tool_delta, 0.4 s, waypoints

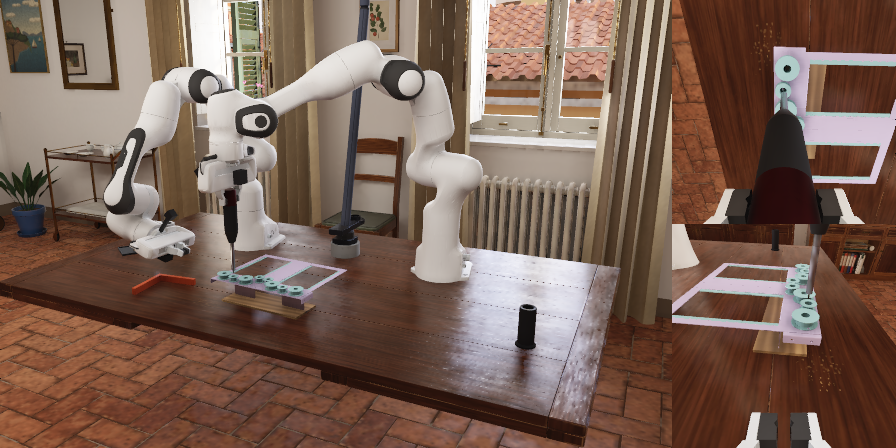R -462 557 1725, 86 26 -45, -45 -5 -89, 7. L -290 368 1593, 0 100 0, 50 0 87, 37. Camera 669, 0 27 96, 100 1 0

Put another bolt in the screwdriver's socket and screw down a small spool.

R469454416505474469501 L500500498501500499490
